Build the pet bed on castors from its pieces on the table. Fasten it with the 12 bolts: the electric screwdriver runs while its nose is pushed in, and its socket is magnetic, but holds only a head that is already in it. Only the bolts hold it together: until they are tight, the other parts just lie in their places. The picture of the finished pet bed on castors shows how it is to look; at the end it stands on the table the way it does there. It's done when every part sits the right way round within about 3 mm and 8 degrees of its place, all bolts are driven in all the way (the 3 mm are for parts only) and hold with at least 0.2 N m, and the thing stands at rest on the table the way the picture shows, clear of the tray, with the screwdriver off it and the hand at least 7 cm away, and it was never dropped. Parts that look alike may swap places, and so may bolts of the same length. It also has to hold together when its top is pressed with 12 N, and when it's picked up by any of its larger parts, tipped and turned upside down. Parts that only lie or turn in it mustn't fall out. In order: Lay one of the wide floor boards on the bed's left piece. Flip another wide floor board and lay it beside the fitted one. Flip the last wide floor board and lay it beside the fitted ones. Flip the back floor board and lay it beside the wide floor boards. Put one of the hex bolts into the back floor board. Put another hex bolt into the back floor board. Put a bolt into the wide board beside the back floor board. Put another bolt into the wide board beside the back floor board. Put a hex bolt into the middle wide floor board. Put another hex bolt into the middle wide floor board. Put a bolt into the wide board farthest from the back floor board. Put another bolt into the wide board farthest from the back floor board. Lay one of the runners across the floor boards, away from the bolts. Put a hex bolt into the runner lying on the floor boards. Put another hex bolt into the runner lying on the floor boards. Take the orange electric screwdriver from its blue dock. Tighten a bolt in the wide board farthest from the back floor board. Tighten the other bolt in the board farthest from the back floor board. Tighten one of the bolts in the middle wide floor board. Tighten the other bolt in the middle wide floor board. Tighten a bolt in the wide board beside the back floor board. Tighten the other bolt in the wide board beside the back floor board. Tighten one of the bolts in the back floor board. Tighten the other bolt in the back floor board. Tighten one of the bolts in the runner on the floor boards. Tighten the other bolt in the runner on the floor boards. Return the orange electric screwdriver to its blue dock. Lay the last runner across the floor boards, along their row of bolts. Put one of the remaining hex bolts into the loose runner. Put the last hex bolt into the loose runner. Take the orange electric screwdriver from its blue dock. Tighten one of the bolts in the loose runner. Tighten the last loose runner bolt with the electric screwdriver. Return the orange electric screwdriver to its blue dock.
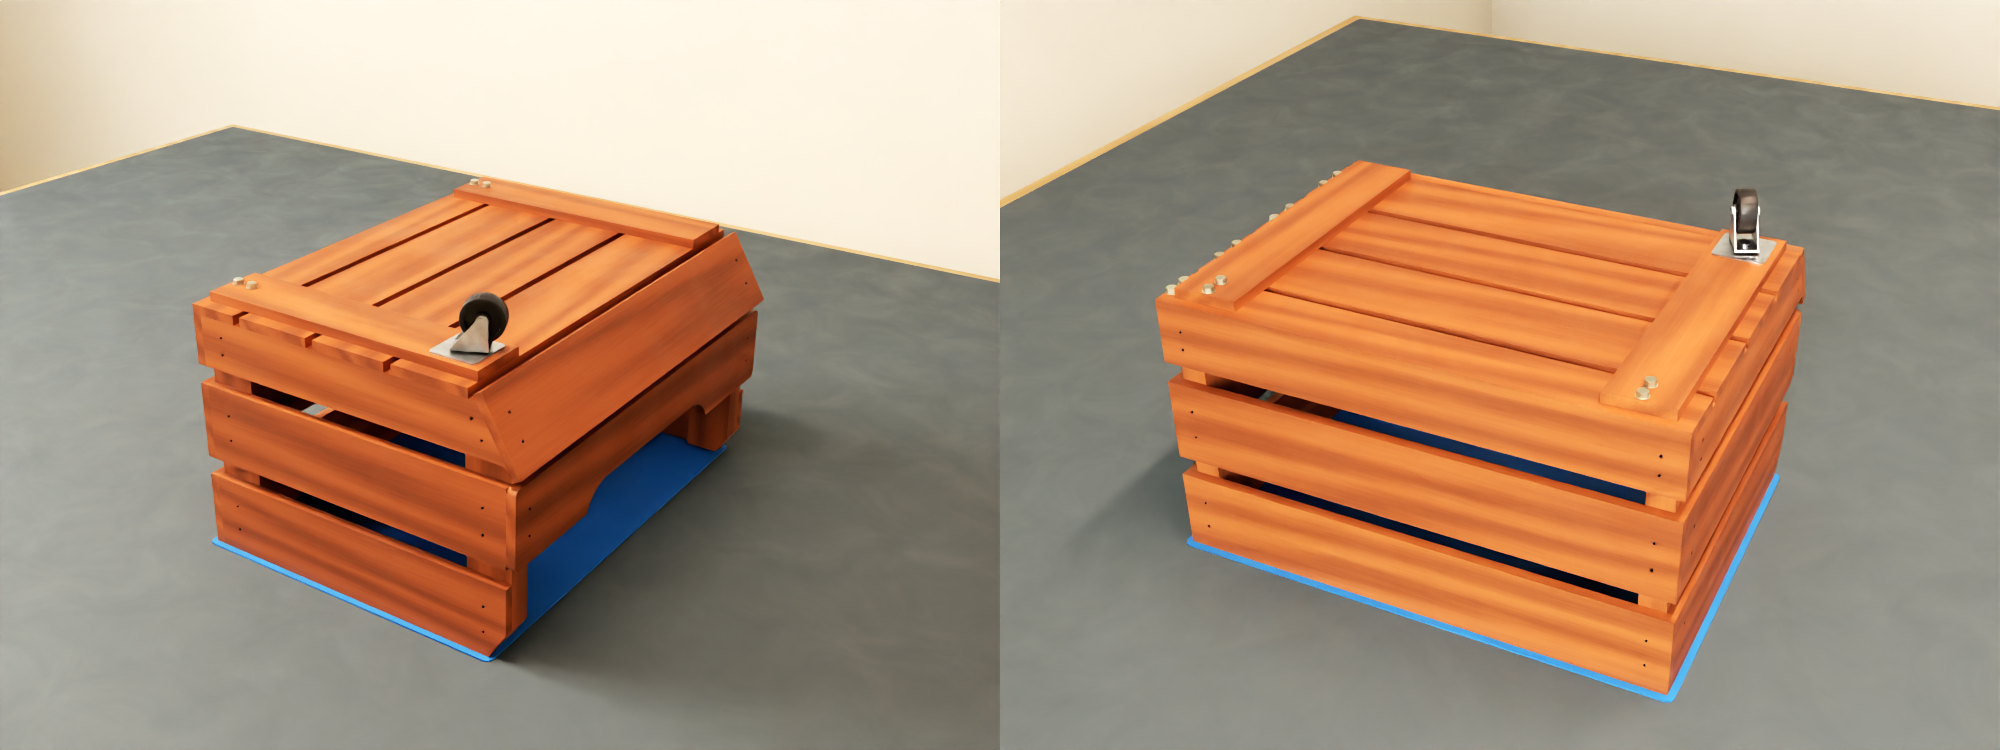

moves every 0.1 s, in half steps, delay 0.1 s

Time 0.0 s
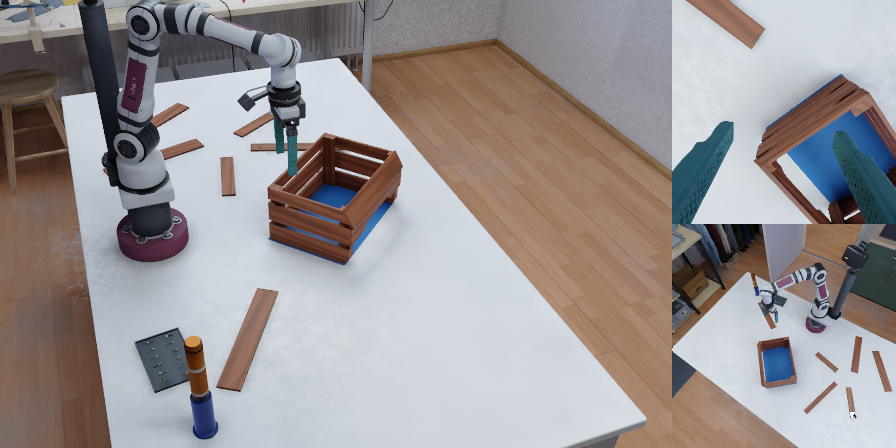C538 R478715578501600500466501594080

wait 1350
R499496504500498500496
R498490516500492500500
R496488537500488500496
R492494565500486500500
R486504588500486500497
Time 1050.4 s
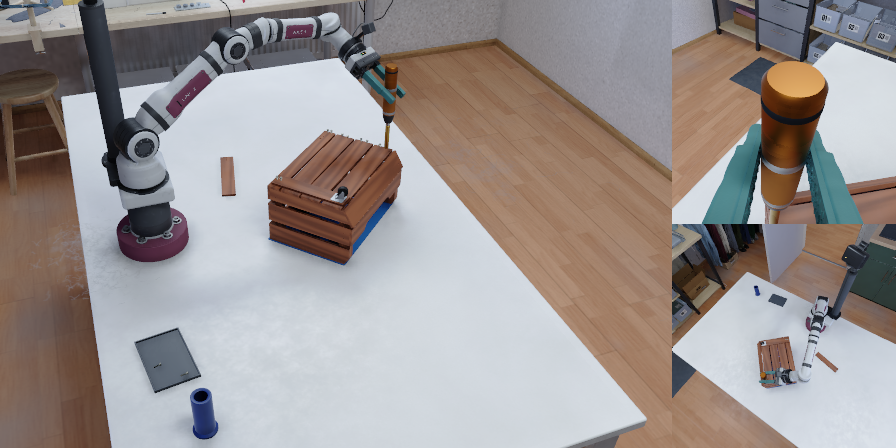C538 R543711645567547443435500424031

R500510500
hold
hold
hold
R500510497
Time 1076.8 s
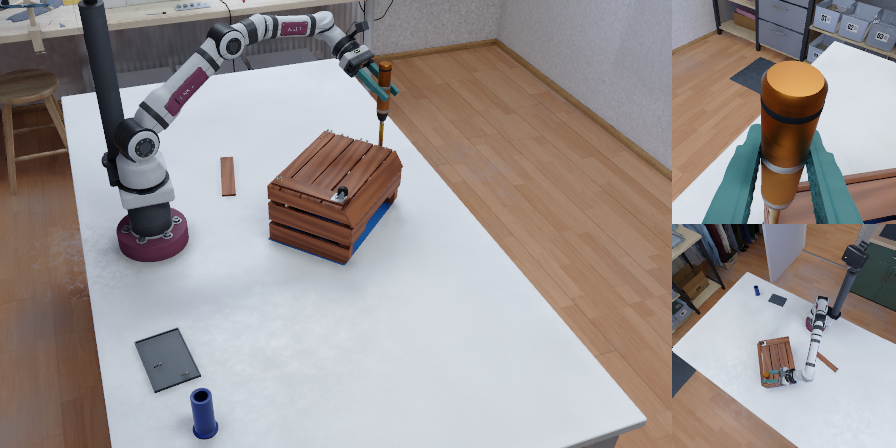C538 R539711647567547442435500424031

hold
hold
hold
hold
R500510500
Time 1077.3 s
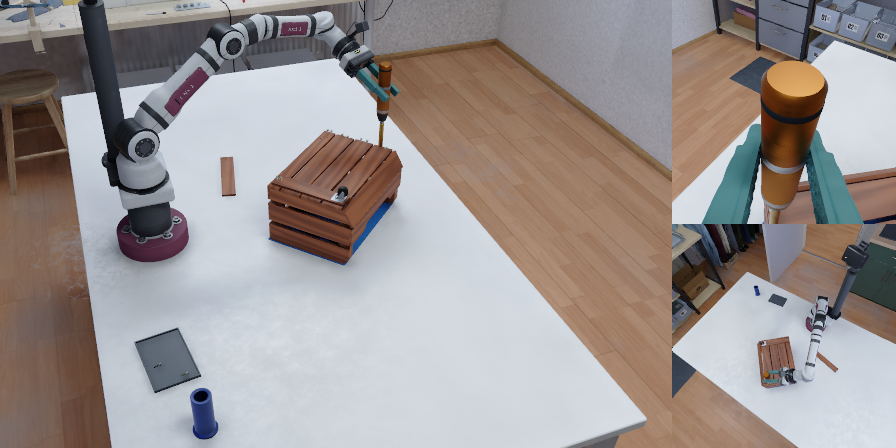C538 R539711647567547443435500424031

hold
hold
hold
R501510498
hold
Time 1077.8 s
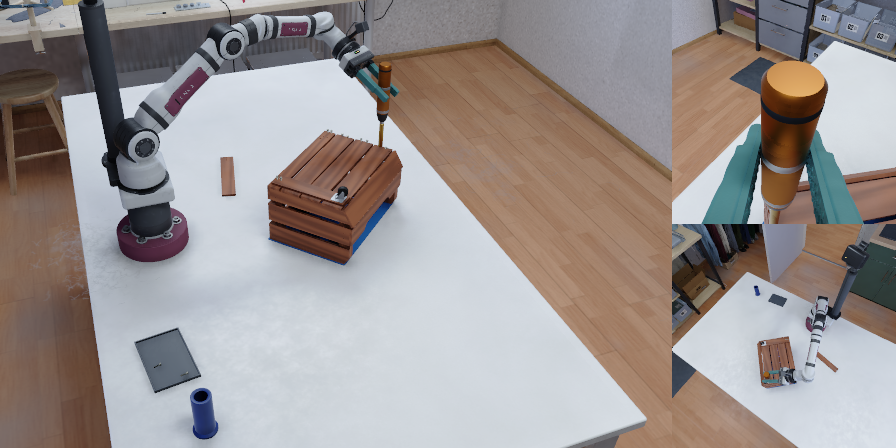C538 R539711647567547442435499424031

hold
hold
hold
hold
R500510500
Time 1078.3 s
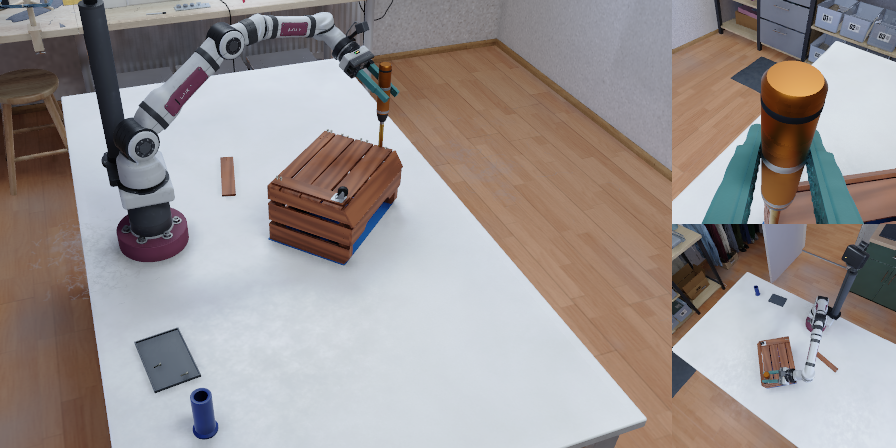C538 R539712647567547443435500424031

hold
hold
hold
hold
hold
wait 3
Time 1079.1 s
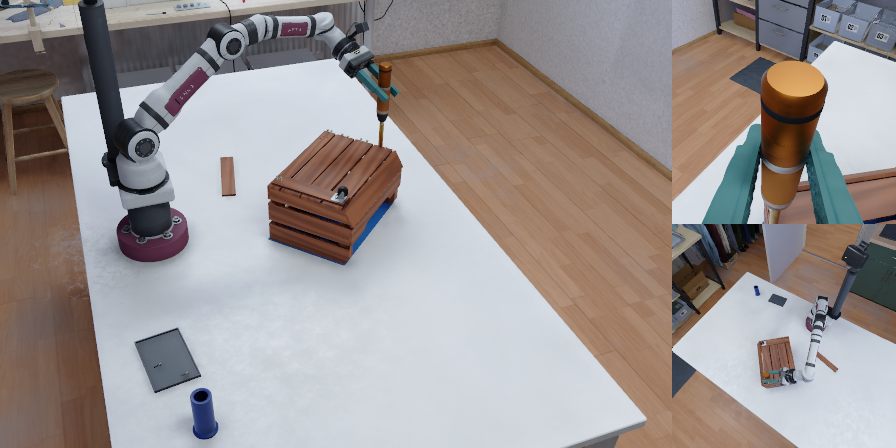C538 R539712647567547442435499424031

hold
hold
hold
hold
hold
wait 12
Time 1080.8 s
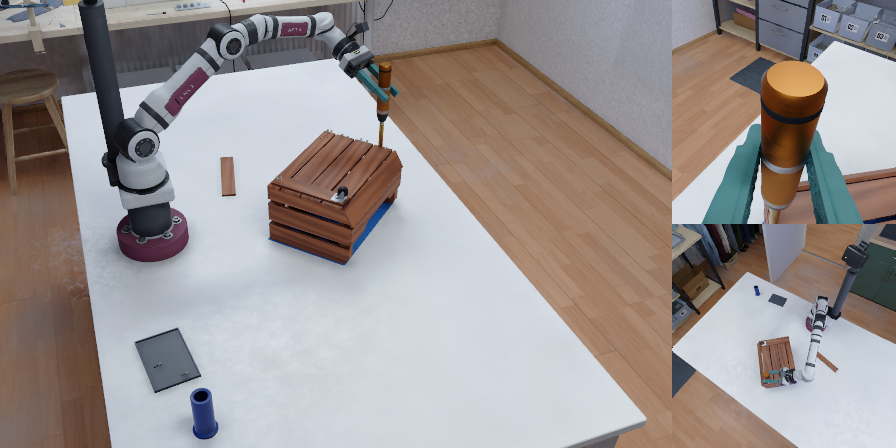C538 R539712647567547442435499424031

hold
hold
hold
hold
hold
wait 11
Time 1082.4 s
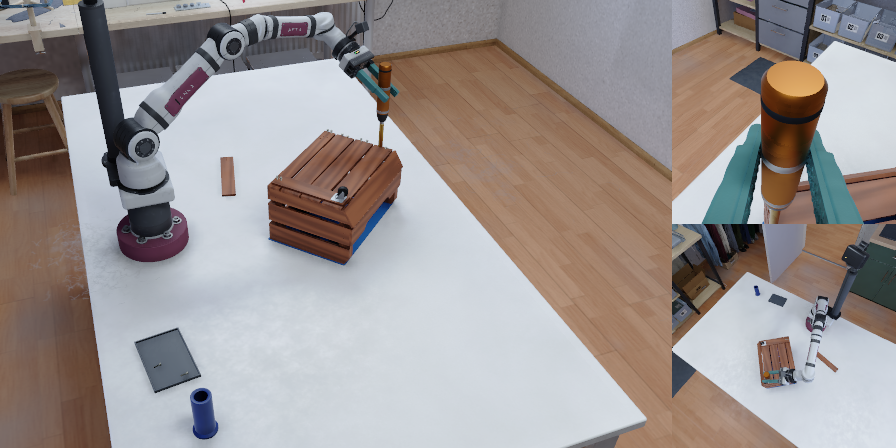C538 R539712647567547442435499424031

hold
hold
hold
hold
hold
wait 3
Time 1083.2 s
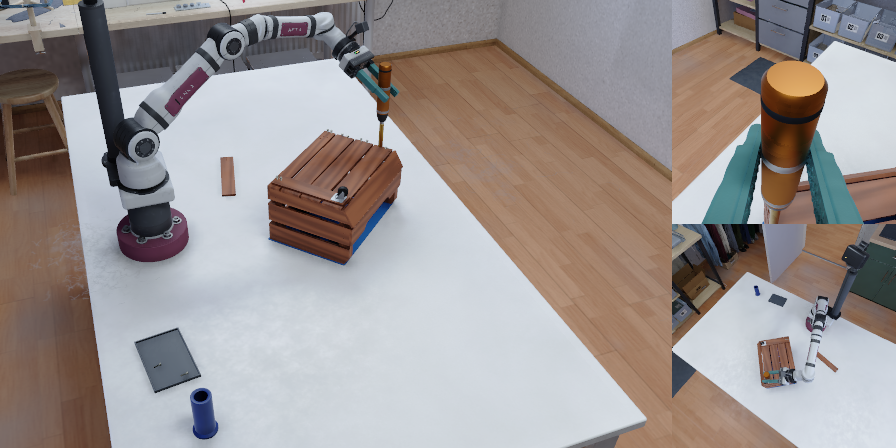C538 R539712647567547442435499424031

hold
R501508498
R501498498
R500488500
R499478502
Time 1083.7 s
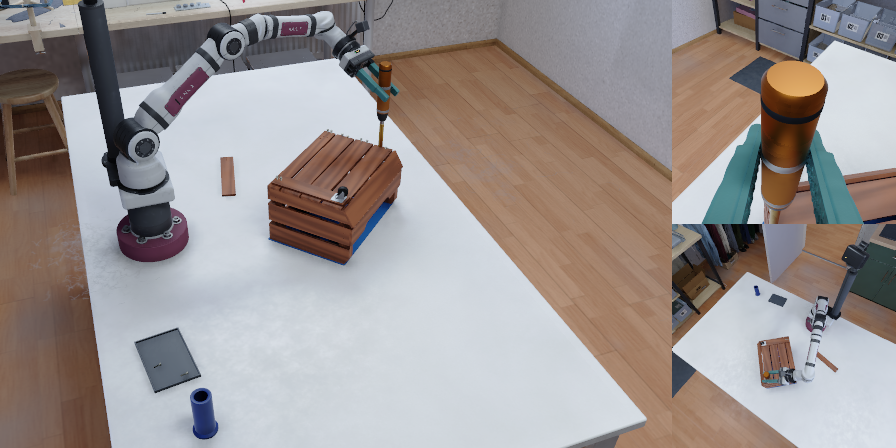C538 R539711647567547442435500424031

R496470505
R485474509
R476486514
R469492516
R469494516
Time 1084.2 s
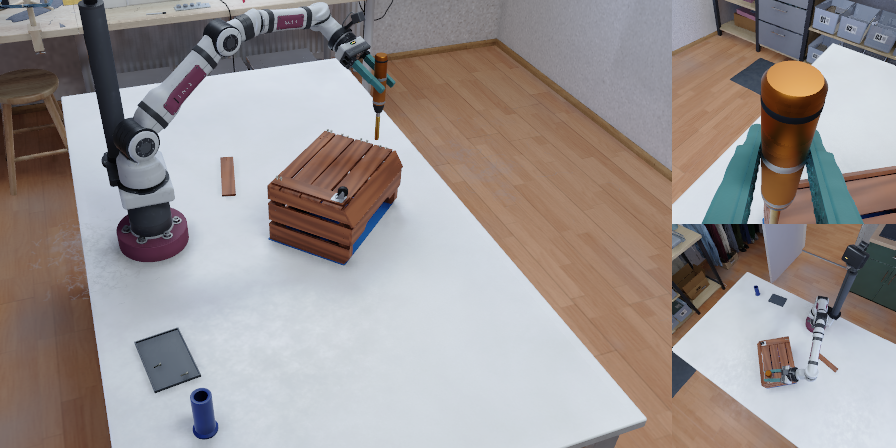C538 R536706649567547443435500424031

R474500513
R481504508
R489504504
hold
hold
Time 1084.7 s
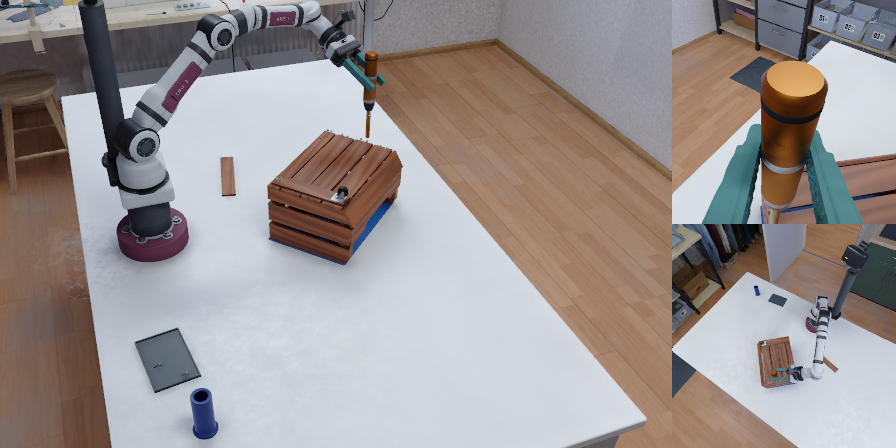C538 R531706652567547442435500424031

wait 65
R500500500
R500502500
R500504500
R500506500
hold
hold
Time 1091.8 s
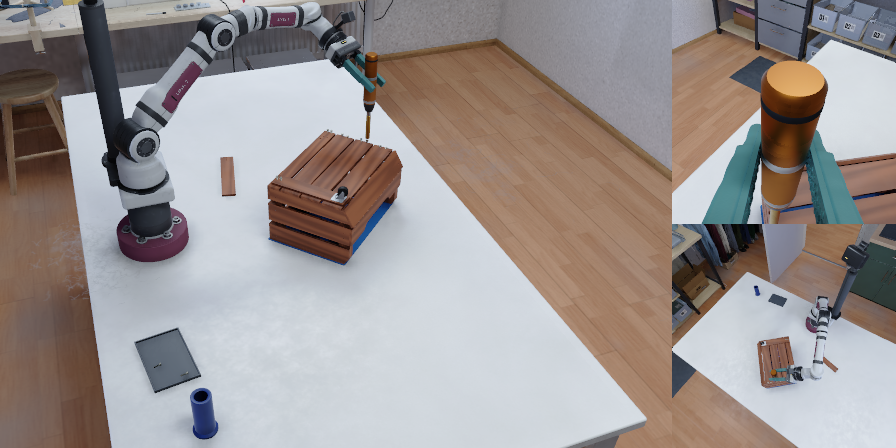C538 R531707651567547442435500424031

hold
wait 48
R500502500
R500506500
R500510500
R500510500
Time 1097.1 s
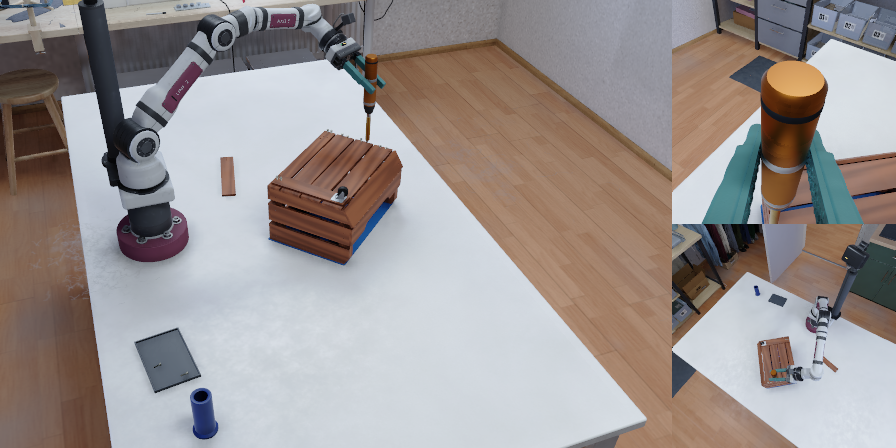C538 R531708651567547442435500424031

R499510502
R500510500
R500510500
R500508500
hold
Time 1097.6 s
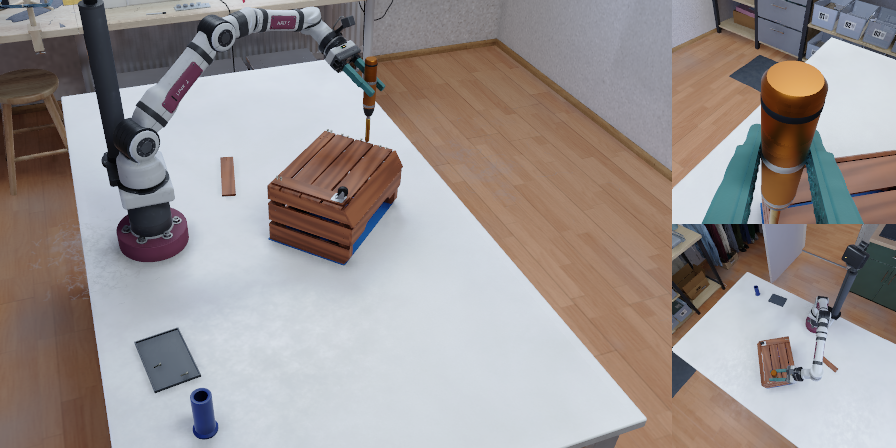C538 R531710651567547442435500424031

R500508500
hold
R500508500
hold
R500508500
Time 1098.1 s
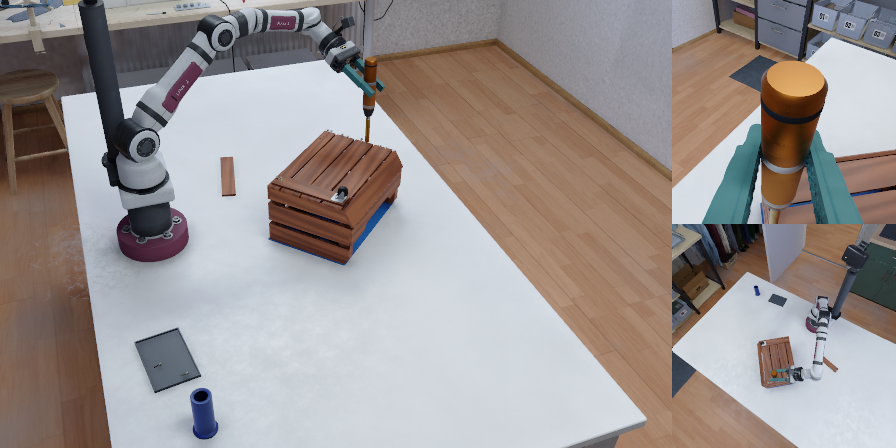C538 R531710652567547442435500424031

hold
R500510500
hold
hold
hold
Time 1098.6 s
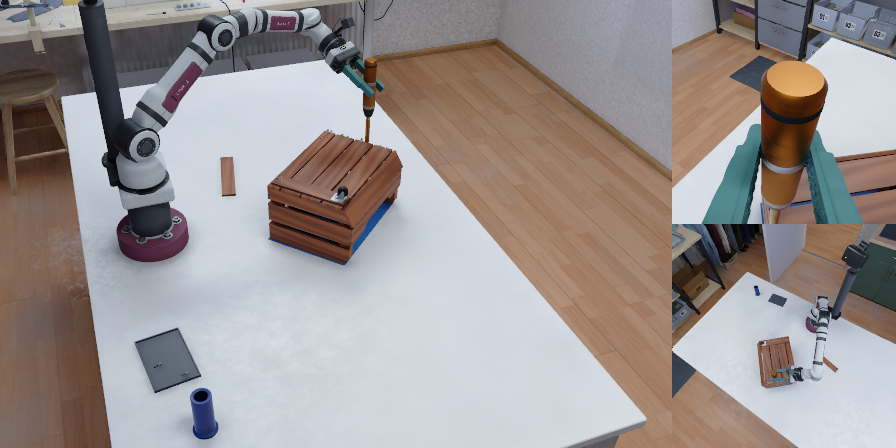C538 R531711652567547442435500424031

hold
R501508498
R501510498
hold
hold
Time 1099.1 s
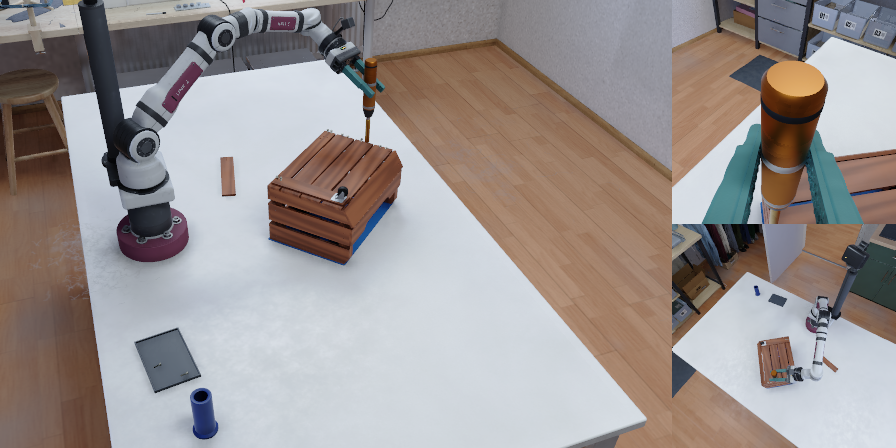C538 R531711651567547443435500424031

hold
hold
hold
R500510500
hold
